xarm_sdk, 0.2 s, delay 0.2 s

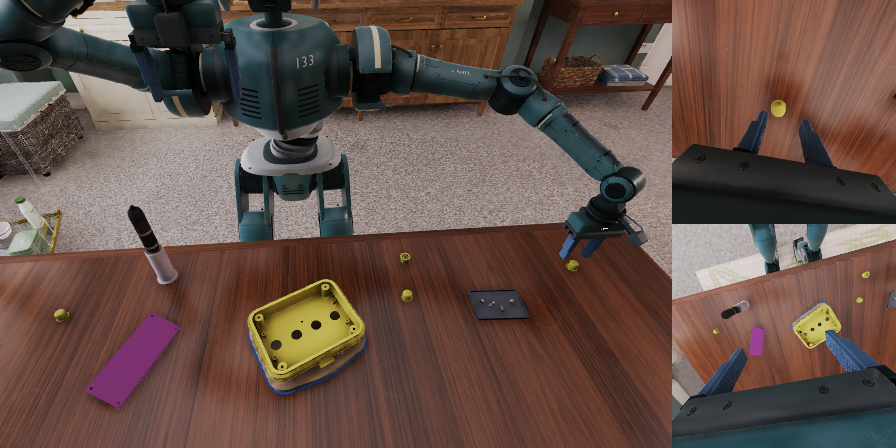R 336 -107 1234, 0 0 -100, 0 100 0, 110. L 356 694 812, -1 0 -100, 0 -100 0, 45. Base. Camera 897 65 1462, -73 6 -68, 8 100 0
right.set_servo_cartesian([335.7, -106.8, 1234.5, 179.9, 0.1, 179.9])
right.set_gripper_position(850)
left.set_servo_cartesian([356.4, 693.6, 811.8, -179.9, 0.5, -0.1])
left.set_gripper_position(346)
base.move(0.0, 0.0, 0.0)

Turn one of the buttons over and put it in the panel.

right.set_servo_cartesian([335.8, -106.8, 1234.4, 179.9, 0.1, 179.9])
left.set_servo_cartesian([359.5, 702.2, 788.2, -179.9, 0.5, -0.1])
left.set_gripper_position(309)
